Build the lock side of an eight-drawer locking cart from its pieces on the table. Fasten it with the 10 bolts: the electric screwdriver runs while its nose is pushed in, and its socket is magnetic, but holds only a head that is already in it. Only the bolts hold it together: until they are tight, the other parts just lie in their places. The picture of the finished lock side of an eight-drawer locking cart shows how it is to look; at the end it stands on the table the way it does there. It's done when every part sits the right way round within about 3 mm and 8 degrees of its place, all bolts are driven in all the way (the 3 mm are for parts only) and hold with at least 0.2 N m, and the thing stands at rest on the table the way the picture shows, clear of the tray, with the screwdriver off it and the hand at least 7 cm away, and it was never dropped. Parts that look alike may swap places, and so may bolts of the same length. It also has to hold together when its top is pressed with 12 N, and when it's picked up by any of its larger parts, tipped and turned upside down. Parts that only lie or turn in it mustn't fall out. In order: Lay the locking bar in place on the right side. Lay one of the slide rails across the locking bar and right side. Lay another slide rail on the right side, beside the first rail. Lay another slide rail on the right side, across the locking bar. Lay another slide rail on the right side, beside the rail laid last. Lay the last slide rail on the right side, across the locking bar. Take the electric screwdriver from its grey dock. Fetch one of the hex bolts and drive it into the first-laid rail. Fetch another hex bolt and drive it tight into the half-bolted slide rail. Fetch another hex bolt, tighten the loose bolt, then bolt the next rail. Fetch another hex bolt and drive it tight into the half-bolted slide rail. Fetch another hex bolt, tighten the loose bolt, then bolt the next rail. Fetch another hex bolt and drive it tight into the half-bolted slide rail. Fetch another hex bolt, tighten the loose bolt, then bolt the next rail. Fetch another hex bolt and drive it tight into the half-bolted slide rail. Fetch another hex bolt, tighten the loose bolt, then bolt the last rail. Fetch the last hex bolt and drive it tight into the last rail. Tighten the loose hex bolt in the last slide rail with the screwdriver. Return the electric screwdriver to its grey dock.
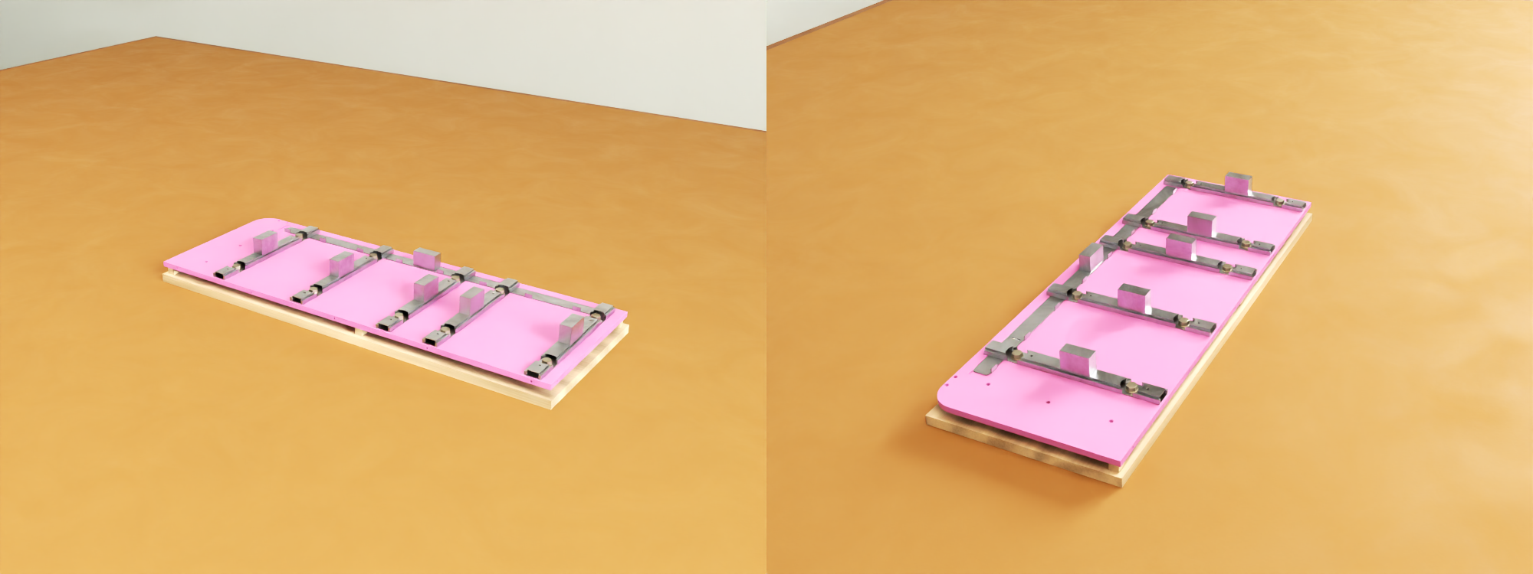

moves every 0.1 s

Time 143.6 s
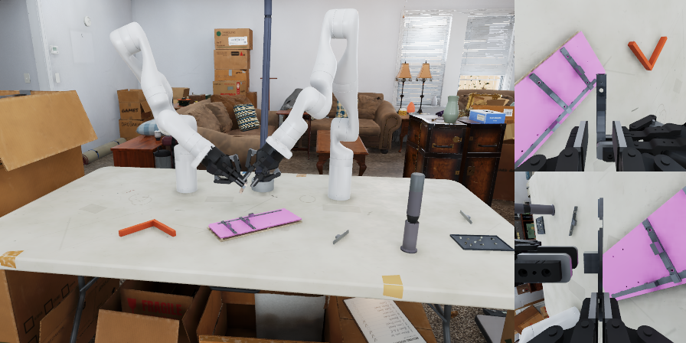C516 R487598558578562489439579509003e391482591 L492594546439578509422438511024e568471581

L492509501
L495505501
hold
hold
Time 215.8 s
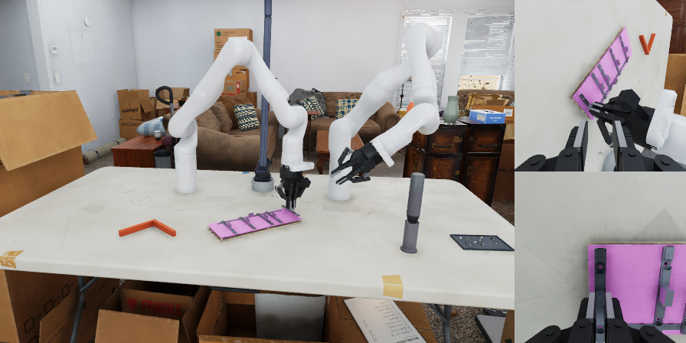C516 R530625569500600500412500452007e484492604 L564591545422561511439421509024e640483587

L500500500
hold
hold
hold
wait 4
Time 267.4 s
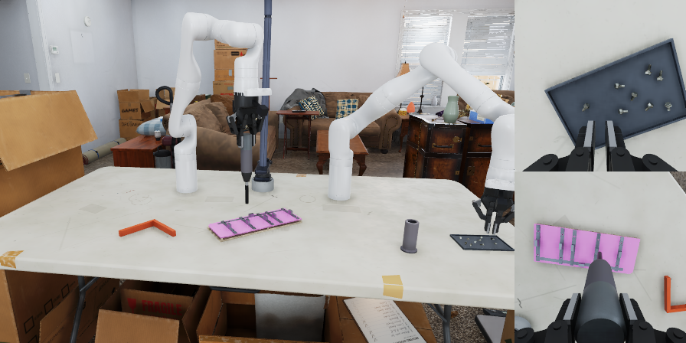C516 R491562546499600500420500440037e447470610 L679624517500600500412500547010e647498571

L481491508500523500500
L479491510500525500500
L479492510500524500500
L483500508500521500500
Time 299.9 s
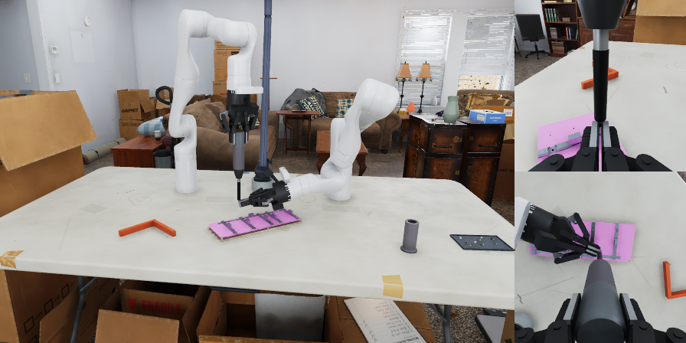C516 R484560551498600500419499442037e444468615 L486614549404524490489499599002e585525527

R501499501500476499500
R500499501500480499500
R500499500501489499500
hold
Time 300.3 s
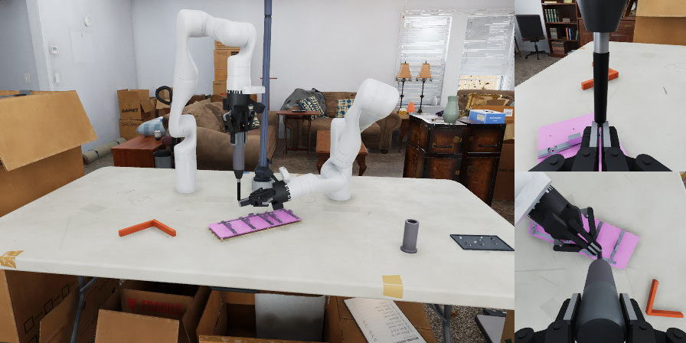C516 R484561551498600500438499422037e442467614 L486614550404524490489499599002e585525527

hold
hold
hold
hold
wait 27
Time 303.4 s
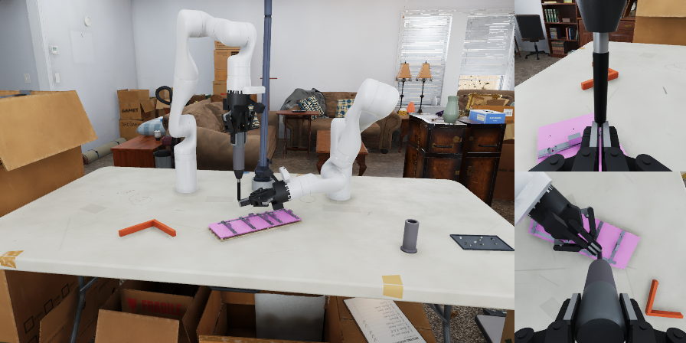C516 R484561551498600500438499422037e442467614 L486614549404524490489499599002e585526527

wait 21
L500500500500499500505
L500500500500499500504
hold
R500499500500500500500
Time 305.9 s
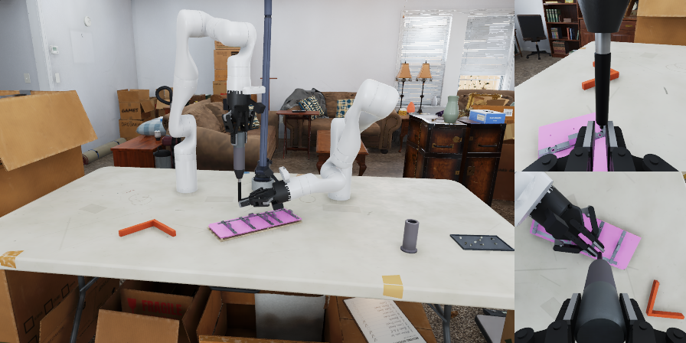C516 R484561551499600501438500422037e442468614 L486614550404524489488499599010e584526527

hold
L503500500
L509499501
L518496500498501499500
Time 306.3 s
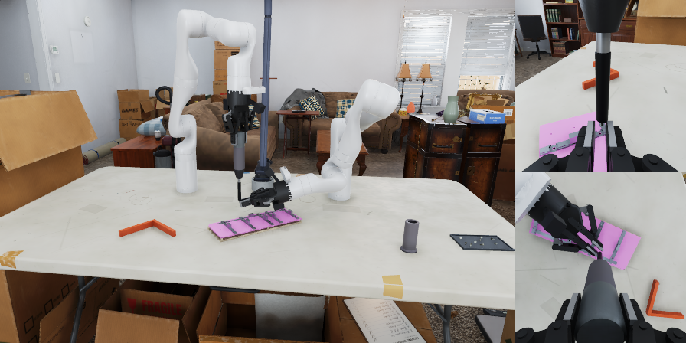C516 R484561551499600500438499422037e442467614 L488614550404525489488499599010e586526527

L526493500494502498500
R499496500 L533492497488504496500
R499492500500502500500 L535492495482506494500
R498492499499506500500 L534491491478507492500
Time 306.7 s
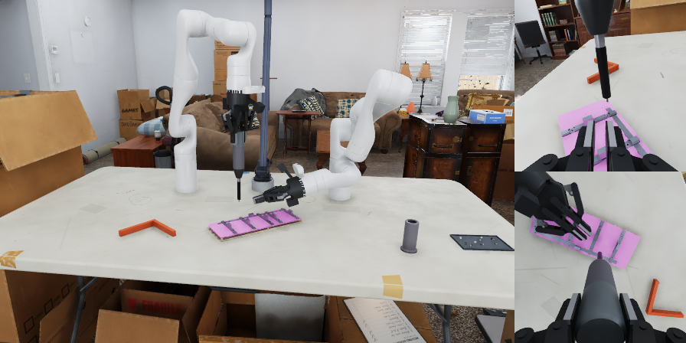C516 R484560551499600501437500422037e442467614 L501610548405528489493516599010e596517531

R496495498499512500500e502499505 L531492490476508491500
R494501499500518500500 L528492489475509491500
R492505499500522500500 L527493489475510491500
R491508498500525500500 L526492489475511491500
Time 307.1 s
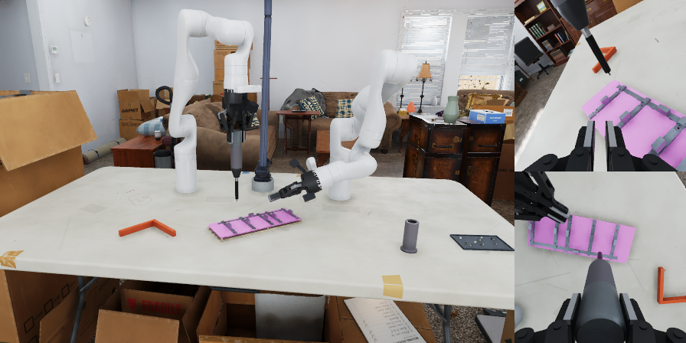C516 R482559551499600500423499436037e443467616 L511607545407535489506545589010e601503541

R491508498500526500500 L527492488475511491500
R491508498500525500500 L526492488476511491500
R491508499499525500500 L526493488476511491500
R491508498499525500500 L526493488477512492500
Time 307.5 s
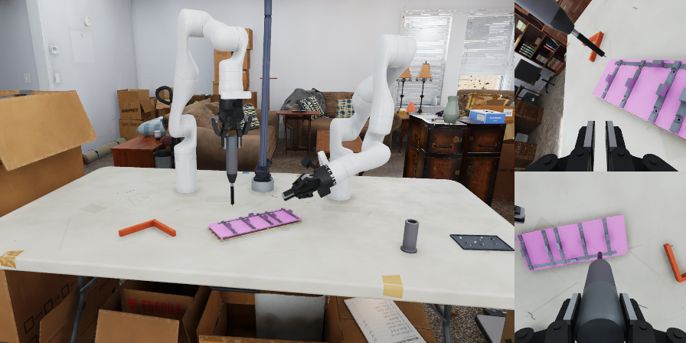C516 R479564549499600501404499473037e443467616 L524604540410543490528573562010e603492551

R491508498500526500500 L526494488477513492500
R491508499501526500500 L527494488477513491500
R490509499500525501500 L526494489477514491500
R491508499500524501500 L527493489478514491500
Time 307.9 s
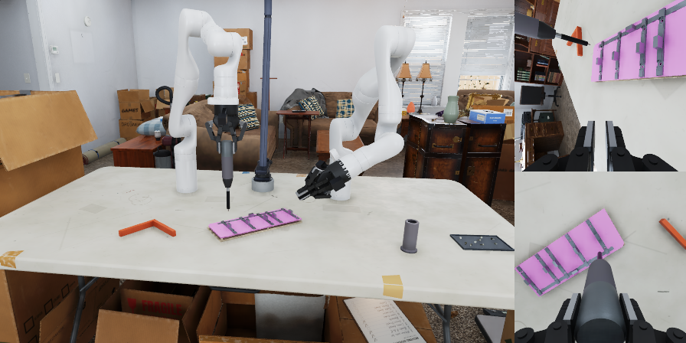C516 R475568548500600501401499510037e444467616 L535601535414550490546584527010e605485559

R492510500500523500500 L526493489478514492500
R495513500500519500500 L527493489478515492500
R497515500500513500500 L526493490479515492500
R498515499500506500500 L525493490479516492500
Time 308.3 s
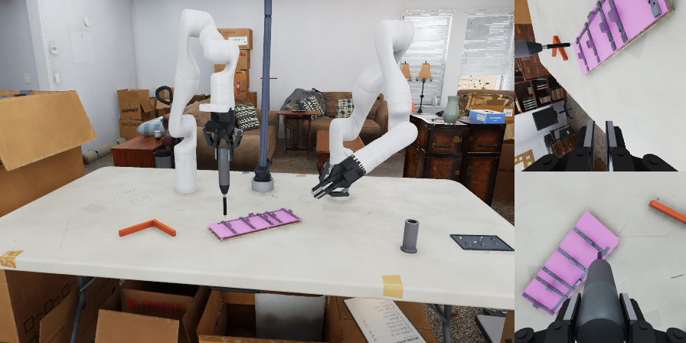C516 R473574548500600501407499537037e445467616 L546598531418557491558581489010e606480566

R498512500500502500500 L526493489479516491500
R499508501 L527493488479516491500
L526492488480517492500
L526493489481517492500
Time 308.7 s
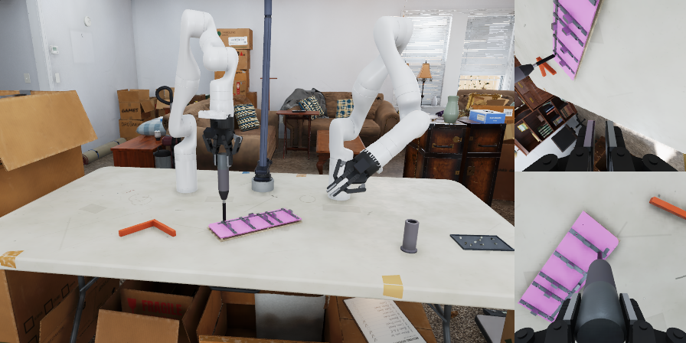C516 R472578548500600501408499539037e445468615 L556596527423563491560567457010e608477571

L526492489481518492500
L526492490481518492500
L526493490481518492500
L526495492481519492500
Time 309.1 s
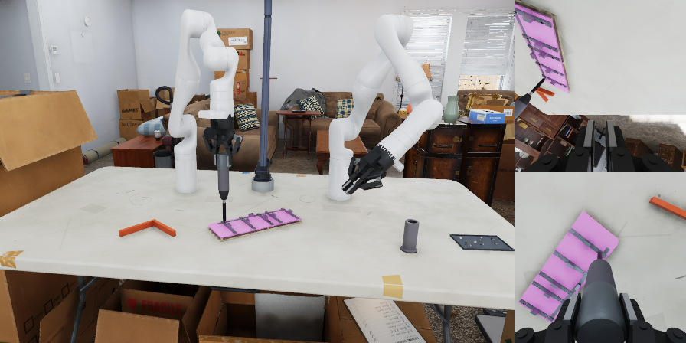C516 R472578548500600501408499539037e445468615 L567593522428569492551544426010e609475574

L527496492482519492500
L526497492483520493500e511501504
L527498491483520493500
L528499491483520492500
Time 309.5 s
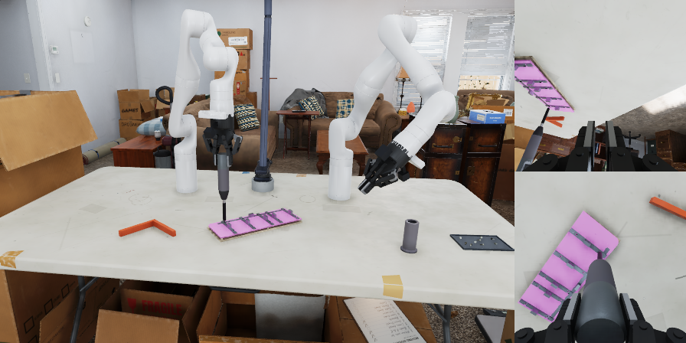C516 R472578548500600501408499539037e445468615 L579591519434574492530517406010e613476576

L527499492483520492500
L527499493484521492500
L527499494485522493500
L528499495485522493500
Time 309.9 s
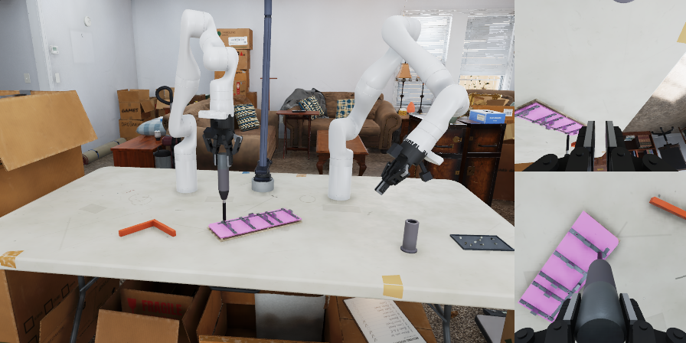C516 R472578548500600501408499539037e445468615 L592591515440580493496488401010e617477576

L528501496485521493500
L527502497485522493500
L528502497486522492500
L528502498487523492500
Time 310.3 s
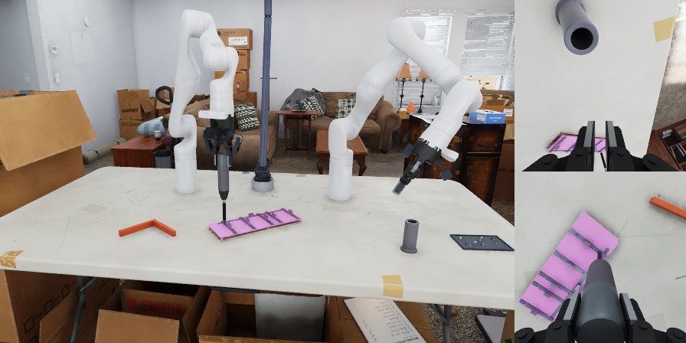C516 R472578548500600501408499539037e445468615 L604591513447584493463470412010e621478577

L527502497487523493500
L528504498487523493500
L528504500488523493500
L527505501489524493500
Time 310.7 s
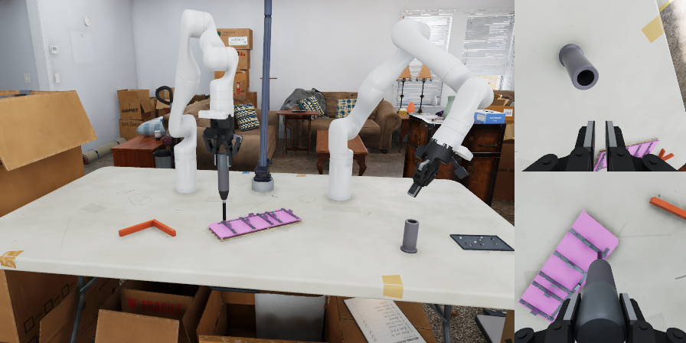C516 R472578548500600501408499539037e445468615 L615592512453588494433461437010e625479578

L529506500489524493500
L527507500489524493500
L527507500489524493500
L528508502490525493500
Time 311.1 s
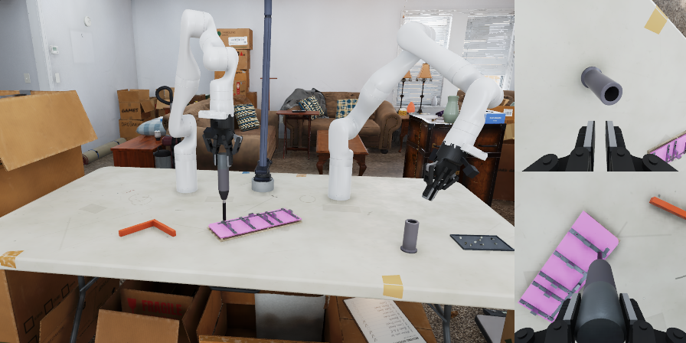C516 R472578548500600501408499539037e445468615 L625595512460591495415460466010e630482578

L529508502491525493500
L530509503492525493500
L529511504492525494500
L530511505492525494500
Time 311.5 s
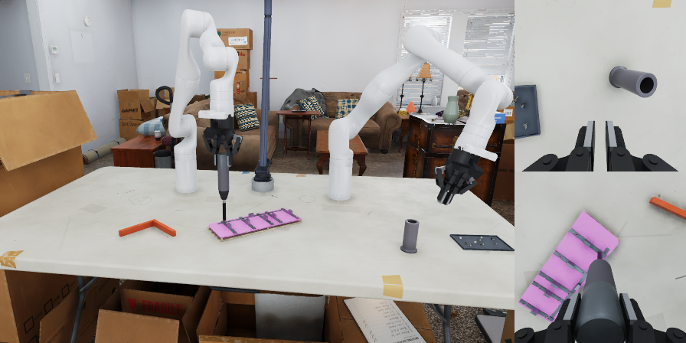C516 R472578548500600501408499539037e445468615 L639599513468595496406468510010e636485579

L529512505493526494500
L529512505493526493500
L529512505493526493500e516508506
L529513506494526493500
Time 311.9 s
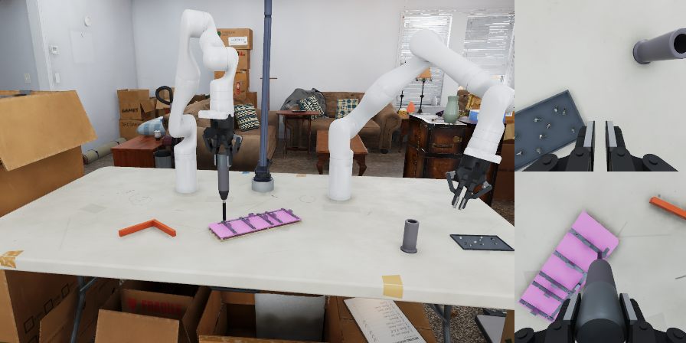C516 R472578548500600501408499539037e445468615 L650603514475597497412478543010e642488580

L529514505495526494500
L529513504495526494500
L529512506496526494500
L528511505497527494500
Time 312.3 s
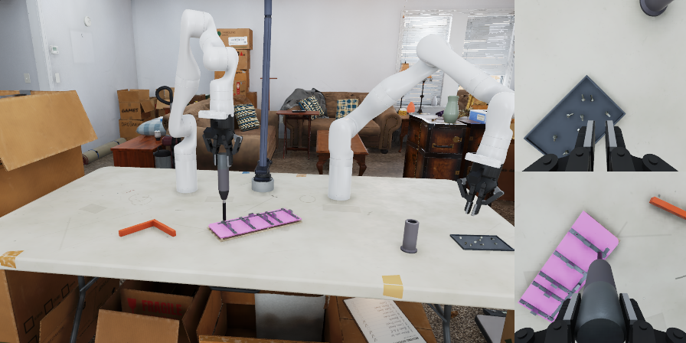C516 R472578548500600501408499539037e445468615 L663609517483599498437491577010e649492582

L529512506497527493500
L528513505497527494500
L529513505498526494500
L528514504499526494500
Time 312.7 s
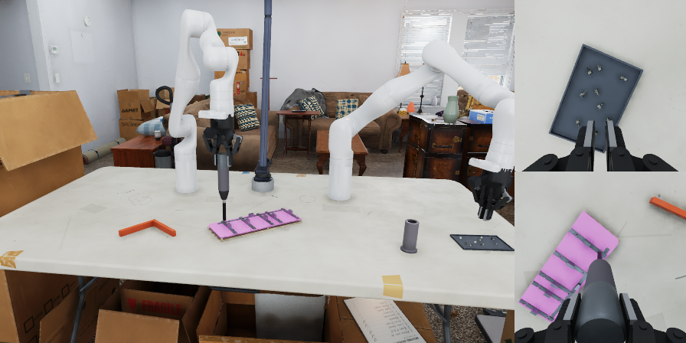C516 R472578548500600501408499539037e445468615 L675614519491600499472498596010e654497583

L528515505499526494500
L526517506499523495500
L521518505500519496500
L514517503500513497500
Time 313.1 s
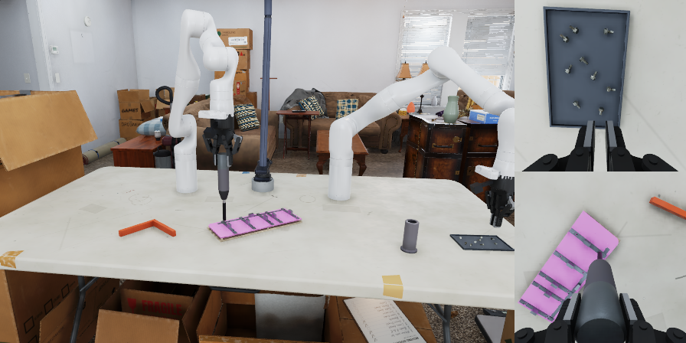C516 R472578548500600501408499539037e445468615 L685621521498600500505500600010e660502584

L507514501500506498500
L503509501
hold
L500501499
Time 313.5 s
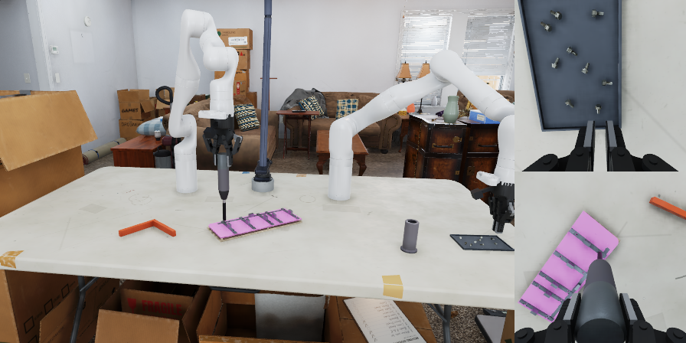C516 R472578548500600501408499539037e445468615 L687625522499600501511500599010e661504583

hold
hold
hold
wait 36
R500500499 L500504500
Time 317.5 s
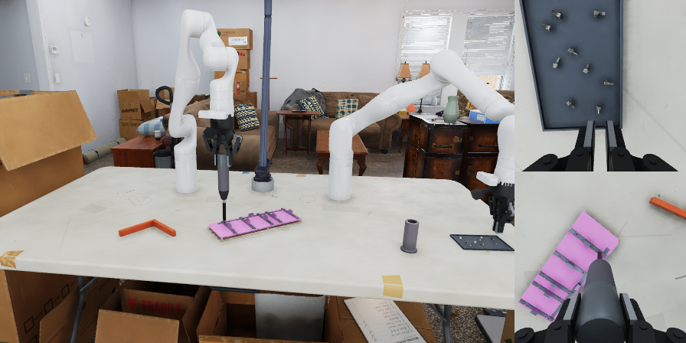C516 R472578548500600501408499539037e445468615 L687625521500600500510500599010e661504583

R500501499 L500508500
R500502499 L499512500
R500501500 L500513499
R500501500 L500512499
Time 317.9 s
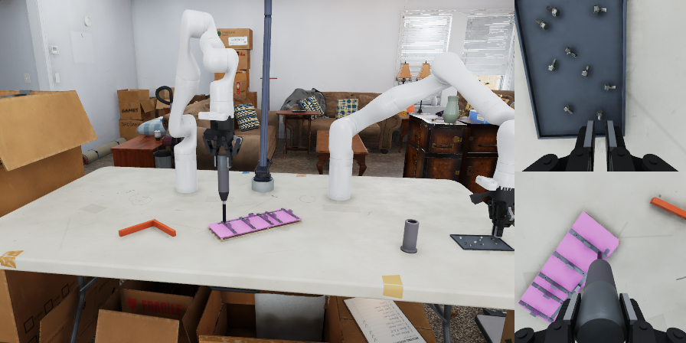C516 R472579548500600501408499539037e446468614 L687630521499600500510500599010e662507582

L500510501
R500500500 L500505501
hold
hold
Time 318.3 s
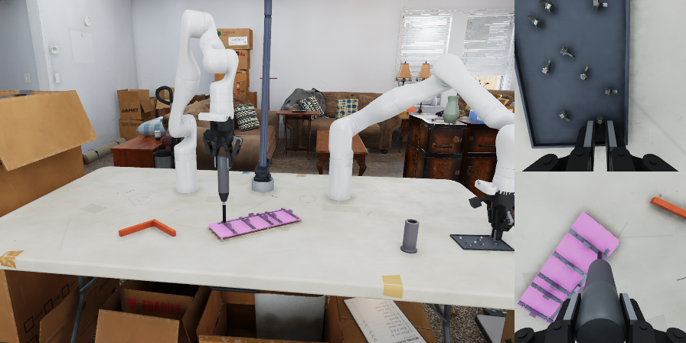C516 R472580548500600501408499539037e446468614 L687632521499600500510500599010e663508581

hold
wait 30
R500499500 L501501499
R500500500
R500501501 L501501499500500500490
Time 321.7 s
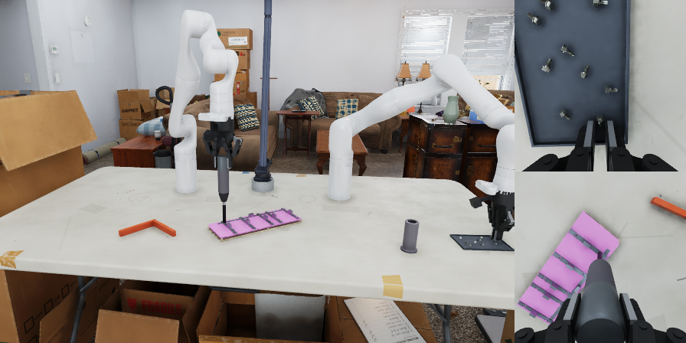C516 R472580548500600501408499539037e446468614 L687632521500600500510500599010e663508581

R500501501
R500501501 L500501500
R500501500
L500498501
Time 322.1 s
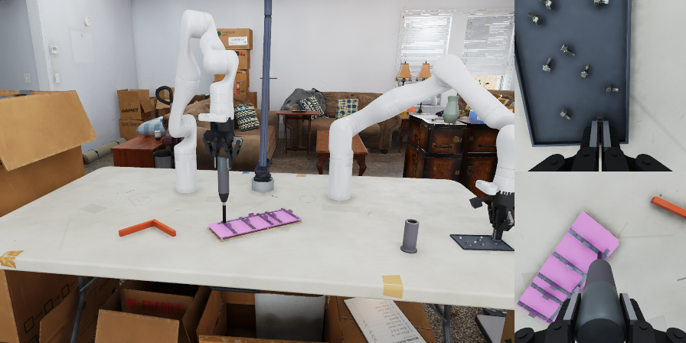C516 R472580548500600501408499539037e446468614 L687632521500600500510500599002e663508581

hold
L500501500
L500502499
hold
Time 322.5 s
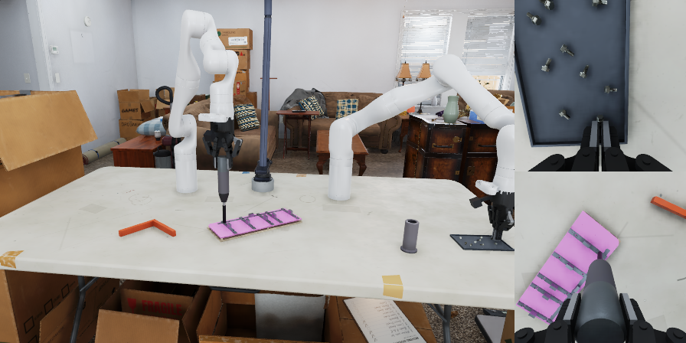C516 R472580548500600501408499539037e446468614 L687632521500600500510500599002e663508581

hold
hold
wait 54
R500501500 L500497500
R500503500 L500492500
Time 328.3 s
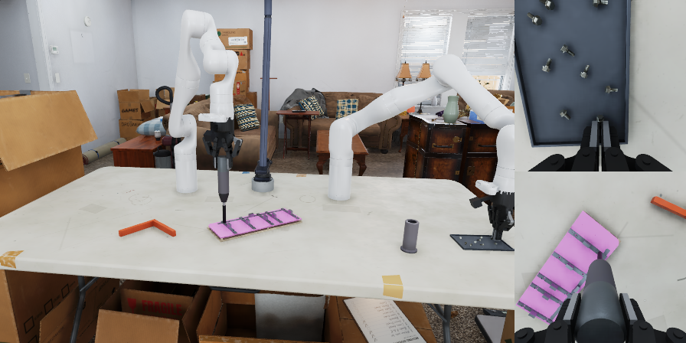C516 R472580548500600501408499539037e446468614 L687632521499600500510500599002e663508581

R500504500 L497483501500497500500
R500505500 L491475502500492501500
L483476502500485502500
L477483502500478503500
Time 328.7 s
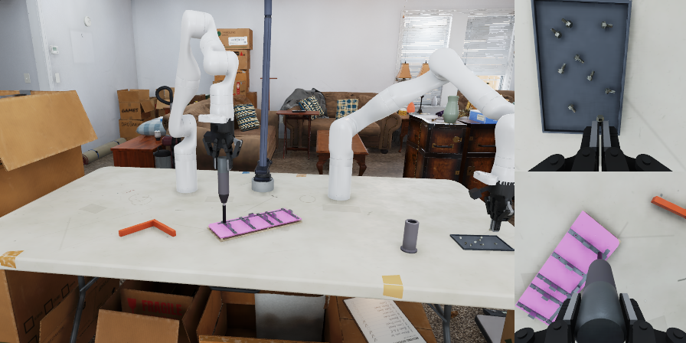C516 R472581548500600501408499539037e446468614 L684623522499600500499500600002e659502583

L472491504501474504500
L471495504501472504500
L470497503501472504500
L470499503501473505500
